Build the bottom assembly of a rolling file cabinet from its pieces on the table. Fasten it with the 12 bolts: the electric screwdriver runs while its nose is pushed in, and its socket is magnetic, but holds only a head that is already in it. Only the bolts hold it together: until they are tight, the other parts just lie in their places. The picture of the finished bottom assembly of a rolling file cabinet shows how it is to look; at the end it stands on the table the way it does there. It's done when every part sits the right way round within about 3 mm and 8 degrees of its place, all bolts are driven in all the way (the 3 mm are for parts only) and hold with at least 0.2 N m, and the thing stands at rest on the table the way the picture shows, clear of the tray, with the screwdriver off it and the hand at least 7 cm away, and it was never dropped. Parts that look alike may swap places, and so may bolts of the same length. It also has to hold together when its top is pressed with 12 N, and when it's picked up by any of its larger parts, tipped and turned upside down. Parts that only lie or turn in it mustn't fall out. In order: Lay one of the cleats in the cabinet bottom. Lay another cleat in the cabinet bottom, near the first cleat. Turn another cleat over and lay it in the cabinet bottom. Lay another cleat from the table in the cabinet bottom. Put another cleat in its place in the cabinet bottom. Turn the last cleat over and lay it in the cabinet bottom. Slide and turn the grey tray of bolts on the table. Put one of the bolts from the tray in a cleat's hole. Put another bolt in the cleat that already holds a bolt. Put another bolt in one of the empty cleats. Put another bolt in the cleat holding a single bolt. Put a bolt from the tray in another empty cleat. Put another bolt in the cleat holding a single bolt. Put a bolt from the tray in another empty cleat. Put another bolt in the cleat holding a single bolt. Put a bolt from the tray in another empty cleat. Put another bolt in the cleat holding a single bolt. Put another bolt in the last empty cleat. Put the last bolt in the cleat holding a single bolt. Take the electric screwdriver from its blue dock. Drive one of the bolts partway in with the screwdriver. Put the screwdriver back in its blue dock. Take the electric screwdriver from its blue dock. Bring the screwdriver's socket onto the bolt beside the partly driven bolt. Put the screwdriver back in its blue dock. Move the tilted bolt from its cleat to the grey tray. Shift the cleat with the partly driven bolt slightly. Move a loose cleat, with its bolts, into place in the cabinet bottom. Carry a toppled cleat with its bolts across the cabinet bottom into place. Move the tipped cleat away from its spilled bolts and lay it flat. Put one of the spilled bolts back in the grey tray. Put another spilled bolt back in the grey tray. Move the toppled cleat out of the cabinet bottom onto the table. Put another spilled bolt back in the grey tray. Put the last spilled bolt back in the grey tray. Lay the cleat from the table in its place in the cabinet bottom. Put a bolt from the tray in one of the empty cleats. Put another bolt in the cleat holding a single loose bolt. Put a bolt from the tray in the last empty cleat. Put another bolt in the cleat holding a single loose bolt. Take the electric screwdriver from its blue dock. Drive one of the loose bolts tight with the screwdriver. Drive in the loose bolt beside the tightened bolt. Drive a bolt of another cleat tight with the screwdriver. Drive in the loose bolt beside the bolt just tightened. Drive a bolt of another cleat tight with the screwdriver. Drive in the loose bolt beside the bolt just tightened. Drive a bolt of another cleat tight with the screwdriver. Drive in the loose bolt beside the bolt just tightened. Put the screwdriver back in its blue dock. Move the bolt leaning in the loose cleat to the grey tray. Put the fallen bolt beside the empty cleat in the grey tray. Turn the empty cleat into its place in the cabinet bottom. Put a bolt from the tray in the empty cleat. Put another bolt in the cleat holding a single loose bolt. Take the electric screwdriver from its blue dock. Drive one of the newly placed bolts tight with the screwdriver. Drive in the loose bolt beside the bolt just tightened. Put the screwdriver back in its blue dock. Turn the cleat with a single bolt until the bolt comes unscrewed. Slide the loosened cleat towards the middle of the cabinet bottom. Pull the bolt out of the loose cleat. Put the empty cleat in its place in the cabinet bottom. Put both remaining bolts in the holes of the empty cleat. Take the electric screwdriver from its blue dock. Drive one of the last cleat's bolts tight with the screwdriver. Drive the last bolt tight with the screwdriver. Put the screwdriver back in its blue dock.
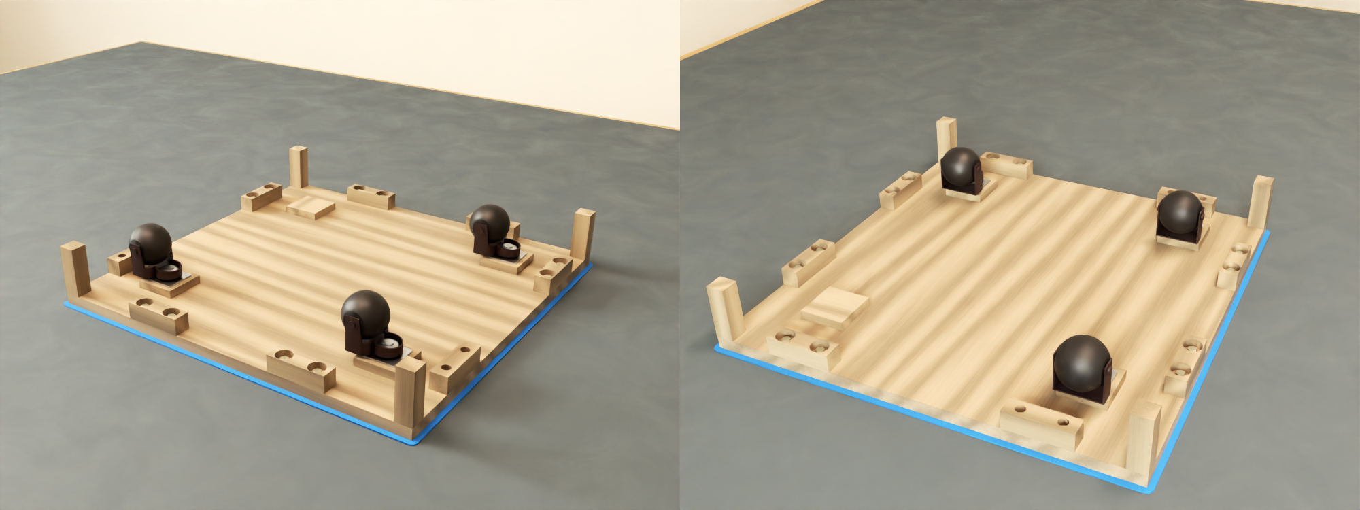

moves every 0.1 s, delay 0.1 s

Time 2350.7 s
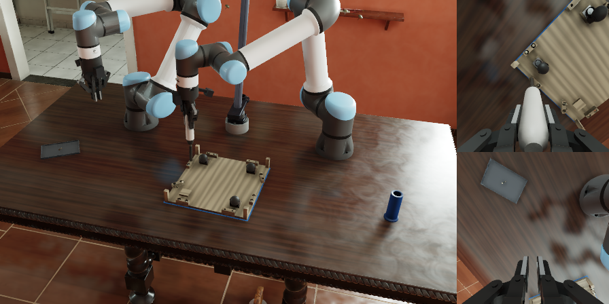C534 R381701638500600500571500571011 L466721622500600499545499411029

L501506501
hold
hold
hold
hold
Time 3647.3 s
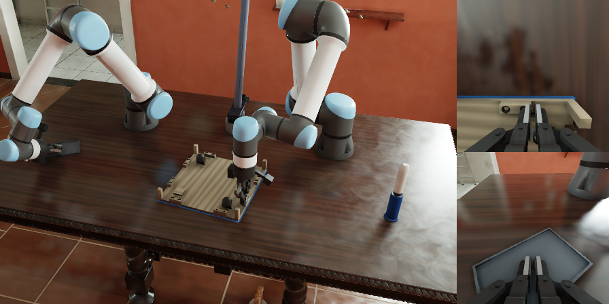C534 R332763646526550583595500470006 L514758558500600500463500407006

hold
L501500502
hold
hold
L500500500
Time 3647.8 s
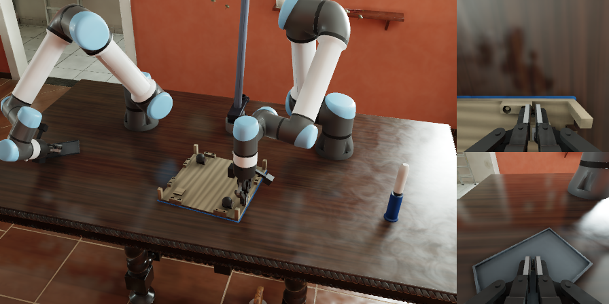C534 R332763646526550582595500470006 L515758558500600500463500407006

L500500498
L499500497
L498500497
hold
hold
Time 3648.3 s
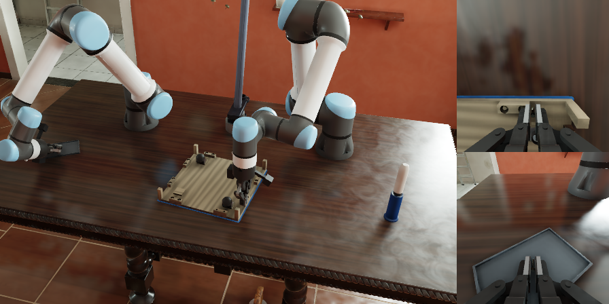C534 R332763646526550583595500470006 L514758557501600501463501407006

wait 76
L500498500
L500494500
L501487501
L501480503
L502476507
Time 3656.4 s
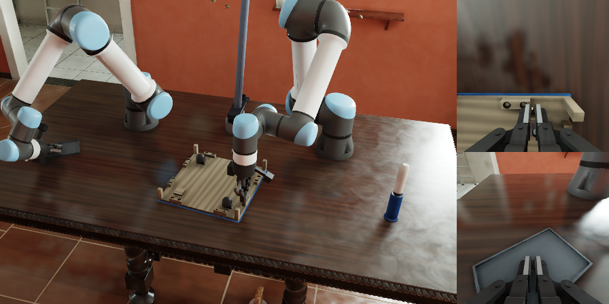C534 R332763646526550583595500470006 L514754558500600500463500407006

L505475513
L509479522
L513484530
L516492538
L518498544
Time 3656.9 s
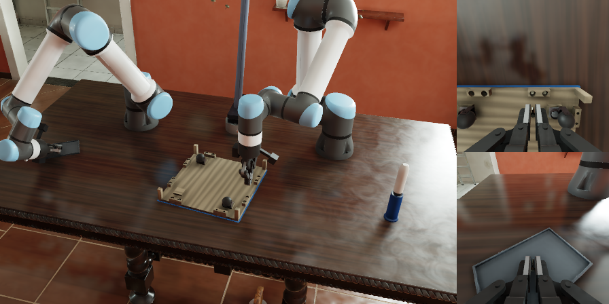C534 R332763646526550582595500470006 L519743569500600500463500407006

L518501545
L517502543
L515507538
L512513532
L508518523
